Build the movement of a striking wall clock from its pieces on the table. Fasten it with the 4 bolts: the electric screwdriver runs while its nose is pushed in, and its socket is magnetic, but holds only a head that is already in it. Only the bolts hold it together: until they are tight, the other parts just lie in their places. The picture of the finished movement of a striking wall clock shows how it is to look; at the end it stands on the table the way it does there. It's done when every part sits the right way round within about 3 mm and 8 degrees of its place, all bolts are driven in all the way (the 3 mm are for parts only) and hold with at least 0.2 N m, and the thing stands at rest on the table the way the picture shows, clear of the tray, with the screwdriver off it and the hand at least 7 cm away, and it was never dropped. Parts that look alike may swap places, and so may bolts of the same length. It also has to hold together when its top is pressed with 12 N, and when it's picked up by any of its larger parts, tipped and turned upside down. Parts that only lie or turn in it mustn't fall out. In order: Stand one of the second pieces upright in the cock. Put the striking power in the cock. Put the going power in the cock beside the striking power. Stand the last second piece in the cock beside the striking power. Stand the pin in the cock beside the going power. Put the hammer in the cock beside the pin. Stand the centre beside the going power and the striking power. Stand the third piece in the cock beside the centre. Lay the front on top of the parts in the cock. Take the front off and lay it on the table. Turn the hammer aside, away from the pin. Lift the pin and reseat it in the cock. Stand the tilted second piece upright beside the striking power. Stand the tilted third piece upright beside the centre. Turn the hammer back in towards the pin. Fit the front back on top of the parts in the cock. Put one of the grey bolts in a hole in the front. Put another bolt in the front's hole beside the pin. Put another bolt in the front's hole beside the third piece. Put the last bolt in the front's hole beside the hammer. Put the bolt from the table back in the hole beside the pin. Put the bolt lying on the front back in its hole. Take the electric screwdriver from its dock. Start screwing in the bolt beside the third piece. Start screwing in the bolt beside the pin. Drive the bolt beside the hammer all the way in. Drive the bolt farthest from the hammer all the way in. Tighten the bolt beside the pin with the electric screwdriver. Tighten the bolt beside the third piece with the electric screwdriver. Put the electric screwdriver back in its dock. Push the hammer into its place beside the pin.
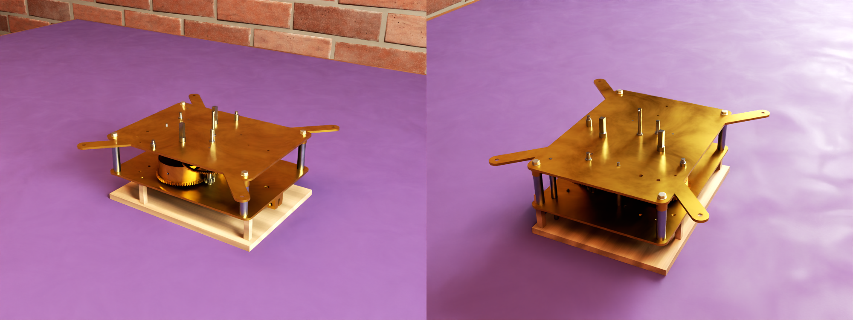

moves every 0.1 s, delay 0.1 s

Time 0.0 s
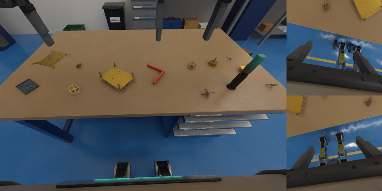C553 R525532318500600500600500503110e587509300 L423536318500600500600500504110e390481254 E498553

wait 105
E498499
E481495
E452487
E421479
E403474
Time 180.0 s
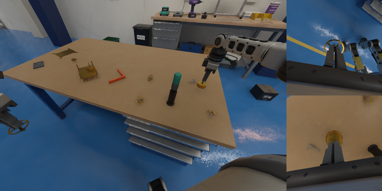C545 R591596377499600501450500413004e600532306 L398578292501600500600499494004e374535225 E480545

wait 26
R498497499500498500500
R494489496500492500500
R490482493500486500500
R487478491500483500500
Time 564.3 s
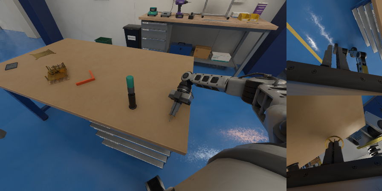C545 R538617329457558431567470432003e592555309 L392578282500600499591500542012e377545216 E475545

R500465500
R500470499
R500481499
R500493500
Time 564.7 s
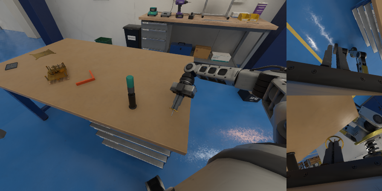C545 R538603329457559431567470432003e597548308 L392577282500600499591500542012e377544216 E475545

hold
hold
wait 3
R500500500
hold
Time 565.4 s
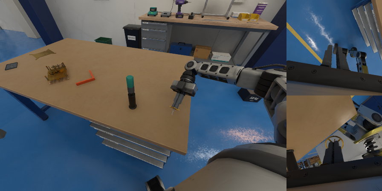C545 R538601329457558431568470433003e597548308 L392577282500600499591500542012e377544216 E475545

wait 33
R500499500
R498493503505500497500
R495485507511500493500
R493480508515500491500
R493477509516500490500
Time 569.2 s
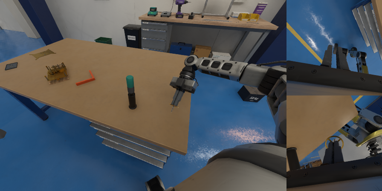C545 R536597331461568438566473430003e598545308 L392577282500600499591500542012e377545216 E475545

R494477510515500490500
R495477509515500491500
R494478509515500491500
R493479510516500490500
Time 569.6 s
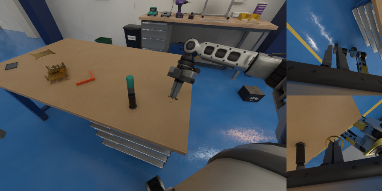C545 R534587335472586457562482424003e600540308 L392577282500600499591500542012e377545216 E475545

R492478512516500490500
R493477514515500490500
R495477514515500490500
R495477513515500491500
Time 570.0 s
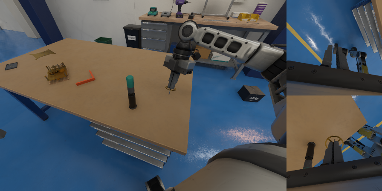C545 R531577340487597478560490421003e597536311 L392577282500600499591500542012e377545216 E475545

R495478511515500491500e489489509
R495481510513500492500
R496488506508499495500
hold
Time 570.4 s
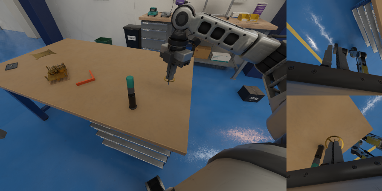C545 R529569345498600497559499419003e592533315 L392578282500600499591500542012e377545216 E475545

hold
hold
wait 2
R499500501 L499500499 B499500504
R495500501 L498500496500499500500 B496500513
